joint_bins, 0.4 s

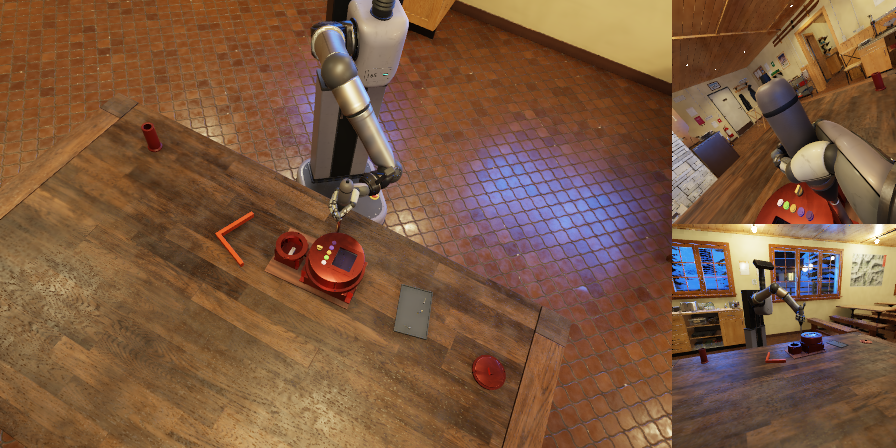R joints 117 10 28 90 61 97 46, 605 -232 243, 88 -45 -15, -46 -89 0, 0, tips 13 42 100, 18 44 103, 4 42 102, -10 43 102. Torso joints 751. Base. Camera 1157 -460 1168, -49 20 -85, 22 97 10

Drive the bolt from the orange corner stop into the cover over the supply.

123 124 124 140 118 147 172 0 126 121 133 128 135 133 128 131 129 128 128 128 128 128 128 128
